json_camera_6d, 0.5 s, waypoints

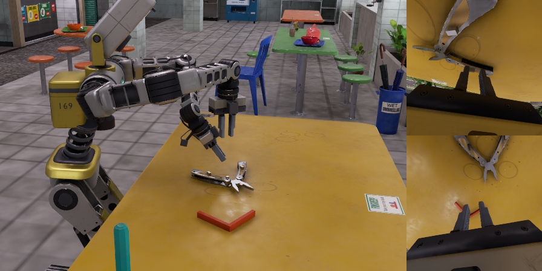R 75 -8 1519, -1 94 34, 91 -13 40, 22. L 71 79 1766, 57 77 27, -4 -31 95, 23. Base. Camera 747, 1 -94 -34
{"right": {"position": [0.075, -0.008, 1.519], "rotation": [-0.424, -0.312, 0.851, 0.906, -0.131, 0.403], "gripper": 0.022}, "left": {"position": [0.071, 0.079, 1.766], "rotation": [-0.819, 0.555, 0.145, -0.038, -0.306, 0.951], "gripper": 0.023}, "base": [0.000, 0.000, 0.000]}

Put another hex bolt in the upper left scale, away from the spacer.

{"right": {"position": [0.075, -0.008, 1.519], "rotation": [-0.423, -0.310, 0.851, 0.906, -0.130, 0.403], "gripper": 0.022}, "left": {"position": [0.051, 0.028, 1.924], "rotation": [-0.714, 0.682, -0.158, -0.470, -0.299, 0.830], "gripper": 0.023}, "base": [0.000, 0.000, 0.000]}
